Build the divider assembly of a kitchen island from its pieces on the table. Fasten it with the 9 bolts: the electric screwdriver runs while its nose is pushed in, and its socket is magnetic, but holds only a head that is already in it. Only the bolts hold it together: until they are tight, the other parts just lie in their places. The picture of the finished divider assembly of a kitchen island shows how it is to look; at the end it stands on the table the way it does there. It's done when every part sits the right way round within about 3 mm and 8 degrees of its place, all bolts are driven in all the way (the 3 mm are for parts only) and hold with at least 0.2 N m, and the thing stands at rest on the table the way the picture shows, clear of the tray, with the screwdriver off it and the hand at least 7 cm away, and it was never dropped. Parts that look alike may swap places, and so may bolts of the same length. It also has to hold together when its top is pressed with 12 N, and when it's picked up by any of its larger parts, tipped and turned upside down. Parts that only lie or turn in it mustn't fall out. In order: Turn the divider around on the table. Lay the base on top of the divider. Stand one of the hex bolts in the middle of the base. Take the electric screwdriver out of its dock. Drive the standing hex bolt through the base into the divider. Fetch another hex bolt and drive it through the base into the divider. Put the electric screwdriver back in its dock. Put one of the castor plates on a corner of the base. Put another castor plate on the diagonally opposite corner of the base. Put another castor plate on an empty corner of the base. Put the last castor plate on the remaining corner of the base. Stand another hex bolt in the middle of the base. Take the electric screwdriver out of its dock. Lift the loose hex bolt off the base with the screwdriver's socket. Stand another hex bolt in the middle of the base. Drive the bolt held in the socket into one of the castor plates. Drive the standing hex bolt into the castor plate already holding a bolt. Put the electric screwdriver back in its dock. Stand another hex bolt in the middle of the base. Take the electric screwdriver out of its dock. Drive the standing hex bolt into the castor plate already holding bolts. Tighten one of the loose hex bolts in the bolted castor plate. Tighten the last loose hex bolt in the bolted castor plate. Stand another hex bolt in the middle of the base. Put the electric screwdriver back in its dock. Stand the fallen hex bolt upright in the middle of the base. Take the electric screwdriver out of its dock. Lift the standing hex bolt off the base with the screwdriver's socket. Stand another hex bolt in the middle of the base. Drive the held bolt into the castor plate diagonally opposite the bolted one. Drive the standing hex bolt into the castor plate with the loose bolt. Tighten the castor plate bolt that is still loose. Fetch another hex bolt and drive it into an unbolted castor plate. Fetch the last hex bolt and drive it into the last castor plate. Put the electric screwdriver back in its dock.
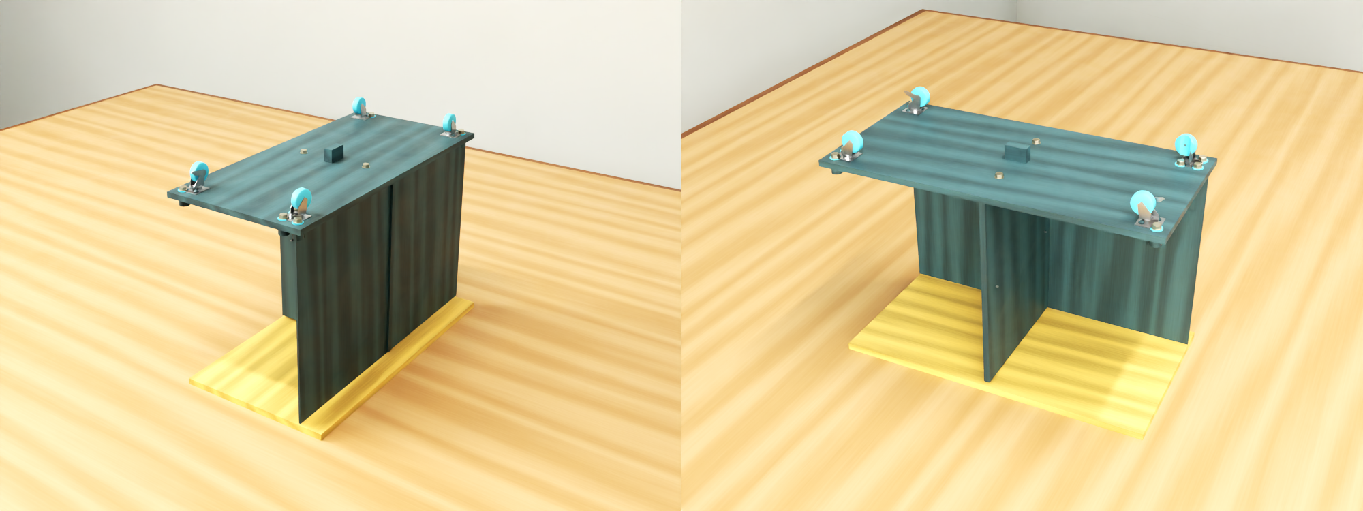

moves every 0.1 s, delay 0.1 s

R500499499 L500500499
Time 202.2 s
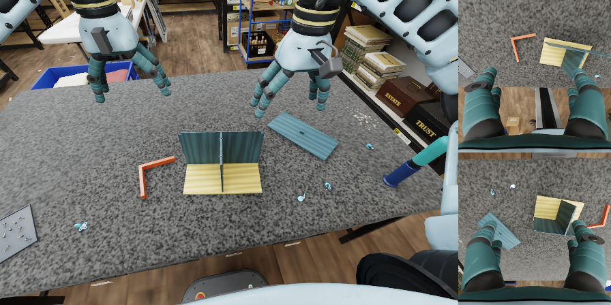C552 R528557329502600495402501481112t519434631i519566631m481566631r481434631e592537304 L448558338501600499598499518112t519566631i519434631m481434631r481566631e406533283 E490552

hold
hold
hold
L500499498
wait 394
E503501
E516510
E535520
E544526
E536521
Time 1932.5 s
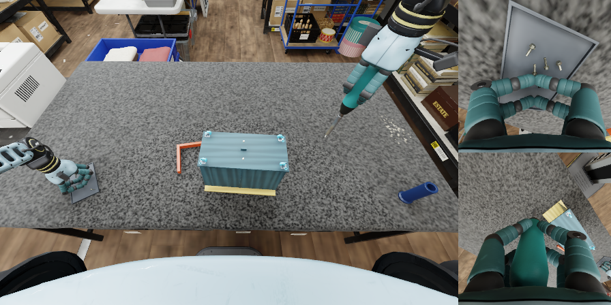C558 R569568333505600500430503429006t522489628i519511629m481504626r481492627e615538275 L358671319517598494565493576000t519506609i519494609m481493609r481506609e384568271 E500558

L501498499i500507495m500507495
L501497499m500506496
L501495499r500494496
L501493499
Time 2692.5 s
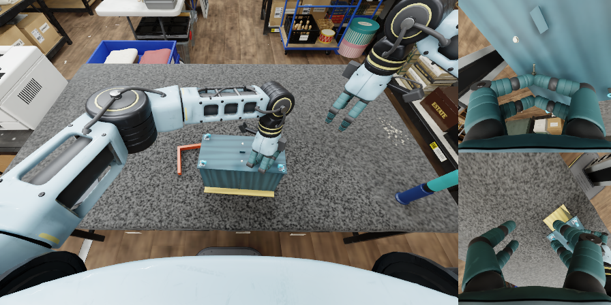C558 R571586333505600496429501429055t519464631i519536631m481536631r481464631e616546273 L525627316502597475560519578000t519505609i519493610m481495609r481506609e453559304 E500558

L513486489
L512490489
hold
hold
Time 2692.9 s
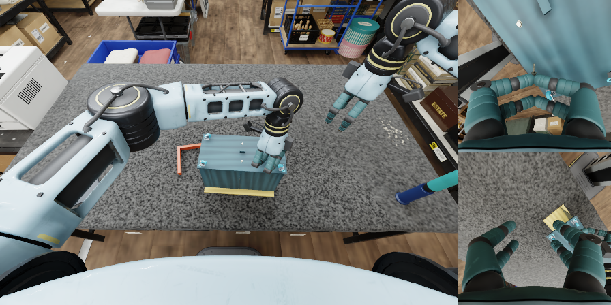C558 R571586333505600496429501429055t519464631i519536631m481536631r481464631e616546273 L529623314502597475560519578000t519505609i519493610m481495609r481506609e456557304 E500558

hold
L499499499
hold
hold
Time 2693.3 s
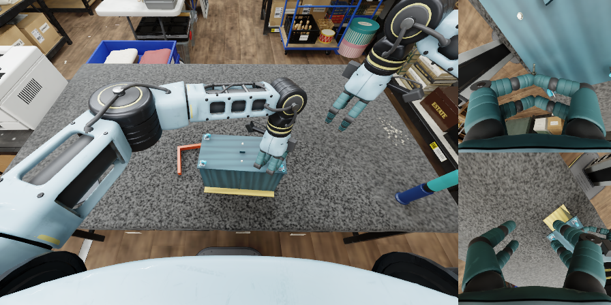C558 R571586333505600496429501429055t519464631i519536631m481536631r481464631e616546273 L529623313502597475560519578000t519505609i519493610m481495609r481506609e456557304 E500558

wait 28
L498498500
L495494505
L492488512
L487483519500499499500
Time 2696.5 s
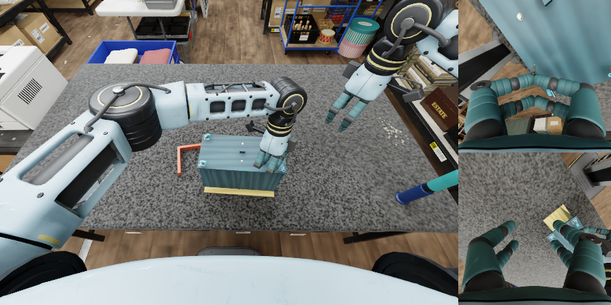C558 R571586333505600496429501429055t519464631i519536631m481536631r481464631e616546273 L529622314502597475560519578000t519505609i519493610m481495609r481506609e456557304 E500558

L484480524500496497500
L483485524499487490500
L483492522498477482500
L484500518499469476500
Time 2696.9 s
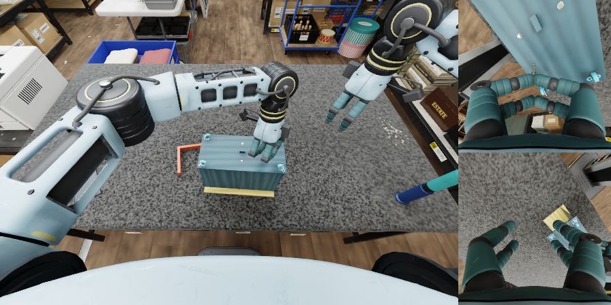C558 R571586333505600496429501429055t519464631i519536631m481536631r481464631e616546273 L525617320506597475557517581000t519505609i519493610m481495609r481506609e451555305 E500558

L485504516500466474500
L486505512502467475500
L488505510503471478500
L491504507503477482500
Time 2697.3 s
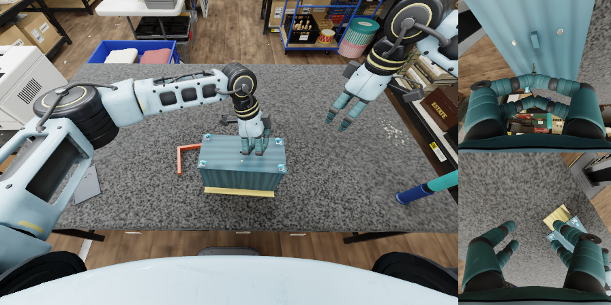C558 R571586333505600496429501429055t519464631i519536631m481536631r481464631e617546273 L523618327539591483529506596000t519505609i519493610m481495609r481506609e431560305 E500558

L493503505503483487500t500496498
L496502502502490492500
L497500501
Lt500496497
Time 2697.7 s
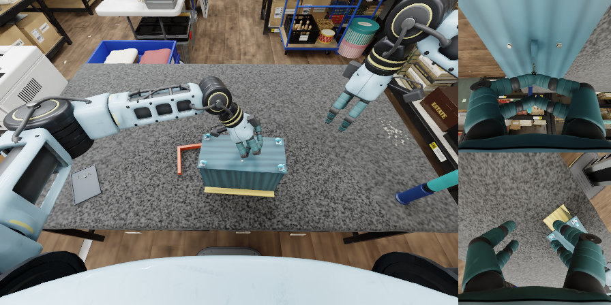C558 R572586333505600496429501429055t519464631i519536631m481536631r481464631e617546273 L521618330555583496508499600000t519505609i519493610m481495609r481506609e420564302 E500558

L499500499500500499500
hold
hold
hold
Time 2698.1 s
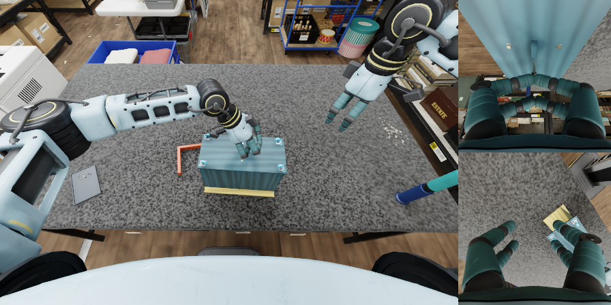C558 R571586333505600496429501429055t519464631i519536631m481536631r481464631e617546273 L521618330557582497507499600000t519505609i519493610m481495609r481506609e419564301 E500558

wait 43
L499500499500500498500
L501502498499500488500
L502505498498499479500
L499506498498499477500
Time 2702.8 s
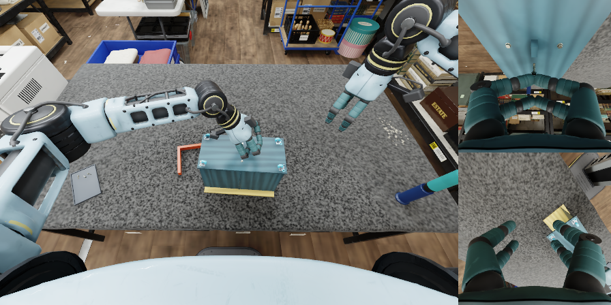C558 R571586333505600496429501429055t519464631i519536631m481536631r481464631e616546273 L522619330562579496507499600000t519505609i519493610m481495609r481506609e418565301 E500558

L496506499499499480500
L493505499500499487500
L493503499500499494500
L494500499501500503500
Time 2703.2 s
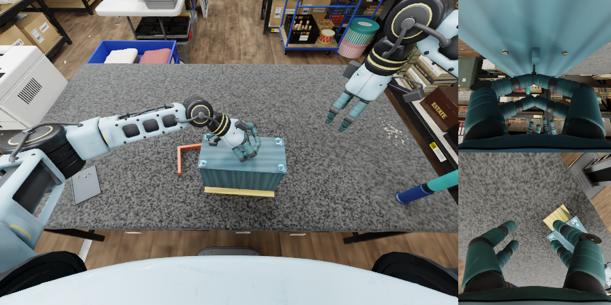C558 R572586333505600496429501429055t519464631i519536631m481536631r481464631e617546273 L522620329576565496506499600000t519505609i519493610m481495609r481506609e412574295 E500558

L495498499501500509500
L495498499501500511500
L495499500501500510500
L495499500
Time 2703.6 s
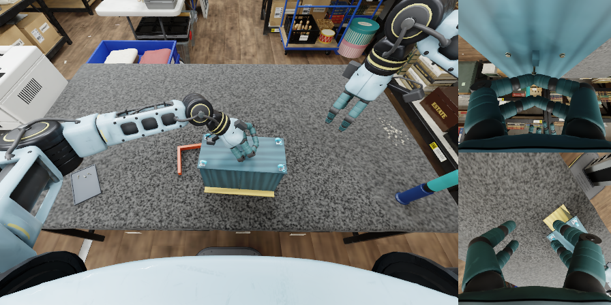C558 R572586333505600496429501429055t519464631i519536631m481536631r481464631e617546273 L520620329571571497506499600000t519505609i519493610m481495609r481506609e412572296 E500558

hold
L497499499500500502500
hold
hold
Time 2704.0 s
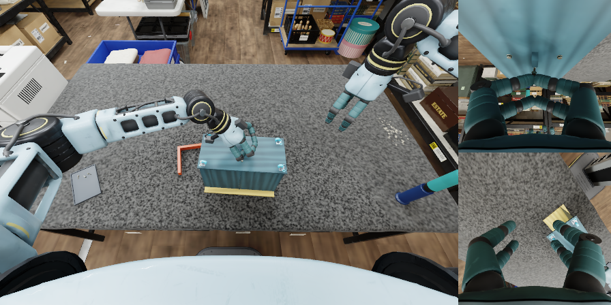C558 R572586333505600496429501429055t519464631i519536631m481536631r481464631e617546273 L519620330568574497506499600000t519505609i519493610m481495609r481506609e412570297 E500558

L500500499
hold
hold
hold
hold
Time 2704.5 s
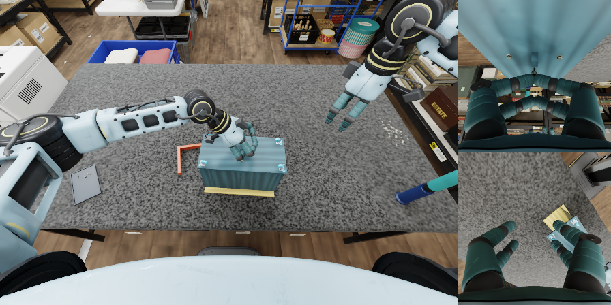C558 R572586333505600496429501429055t519464631i519536631m481536631r481464631e617546273 L519620330567574497506499600000t519505609i519493610m481495609r481506609e413570297 E500558

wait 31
L500500499
L500501499
L500502499
L500503499
hold
L499502499
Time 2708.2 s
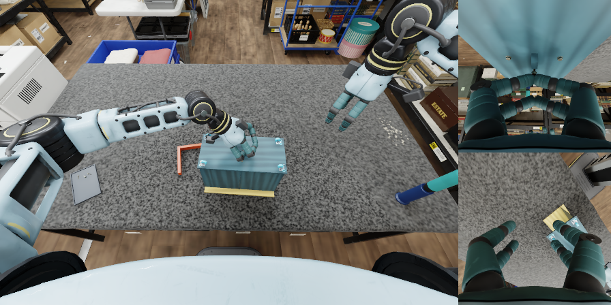C558 R572586333505600496429501429055t519464631i519536631m481536631r481464631e617546273 L519621330567574497506499600000t519505609i519493610m481495609r481506609e413570297 E500558

L499502499
L499503499
L499503499
hold
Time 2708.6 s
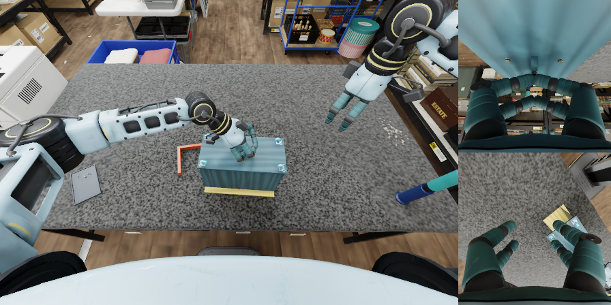C558 R572586333505600496429501429055t519464631i519536631m481536631r481464631e617546273 L520622330567574497506499600000t519505609i519493610m481495609r481506609e413570297 E500558

hold
L499501499
hold
hold
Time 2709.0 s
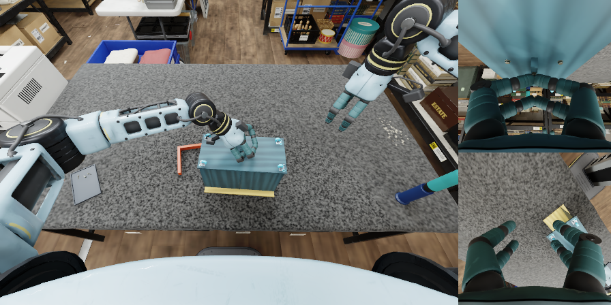C558 R572586333505600496429501429055t519464631i519536631m481536631r481464631e617546273 L519623330567574497506499600000t519505609i519493610m481495609r481506609e413571297 E500558

L499500499
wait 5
L499499499
hold
hold
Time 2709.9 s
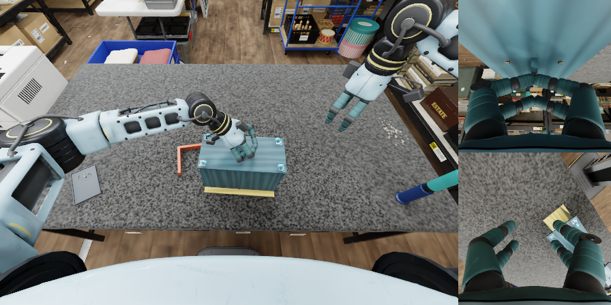C558 R571586333505600496429501429055t519464631i519536631m481536631r481464631e617546273 L519623330567574497506499600000t519505609i519493610m481495609r481506609e413571297 E500558

hold
hold
hold
hold
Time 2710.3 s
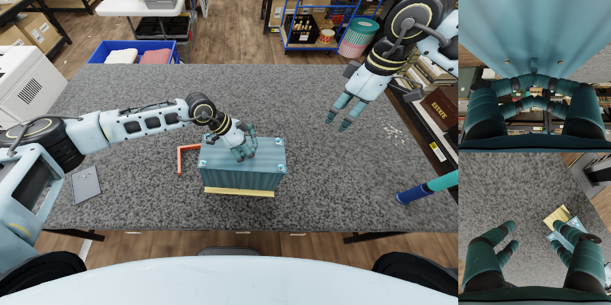C558 R572586333505600496429501429055t519464631i519536631m481536631r481464631e617546273 L519622330567574497506499600000t519505609i519493610m481495609r481506609e413571297 E500558

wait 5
L498499499
hold
hold
hold
hold
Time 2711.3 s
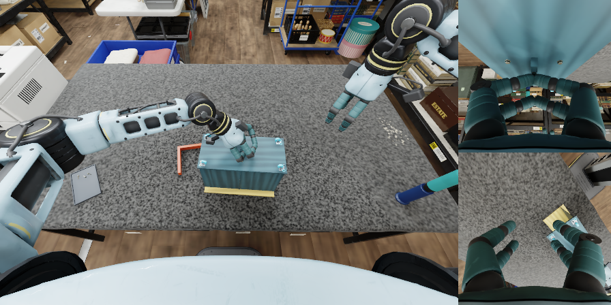C558 R571586333505600496429501429055t519464631i519536631m481536631r481464631e617546273 L519622330567574497506499600000t519505609i519493610m481495609r481506609e413571297 E500558

hold
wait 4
Lt500497498i500504497m500503497r500496497
Lt500499500i500501500m500501500r500499500
Lt500502500i500498500m500498500r500502500
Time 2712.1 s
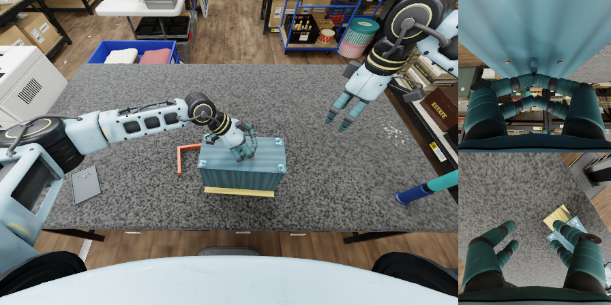C558 R571586333505600496429501429055t519464631i519536631m481536631r481464631e617546273 L519622330567574497506499600000t519505609i519493610m481494609r481506609e413571297 E500558

Lt500505500i500496500m500496500r500504500
Li500497499
hold
hold
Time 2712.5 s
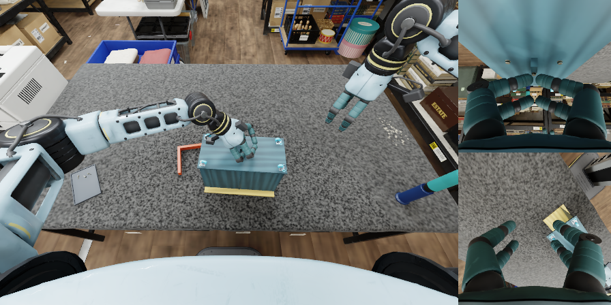C558 R572586333505600496429501429055t519464631i519536631m481536631r481464631e617546273 L519622330567574497506499600003t519509609i519490610m481491609r481509609e413571297 E500558

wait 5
L499498498
L497496499
L496491499
L495485500
L496482500500500502500m500499500
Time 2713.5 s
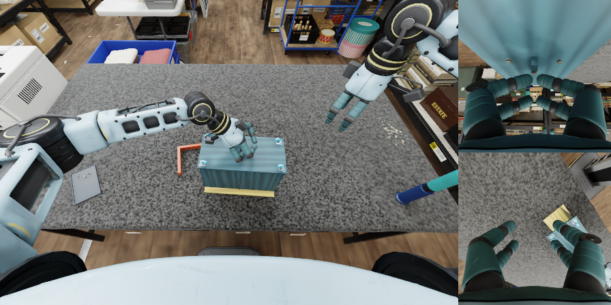C558 R572586333505600496429501429055t519464631i519536631m481536631r481464631e617546273 L519621330567574497506499600004t519510609i519490609m481490609r481510609e412570297 E500558

L499484499500500508500
L503489498501501514500t500501500i500499500r500501500
L506494498501501519500
L508497498502500522500m500499500
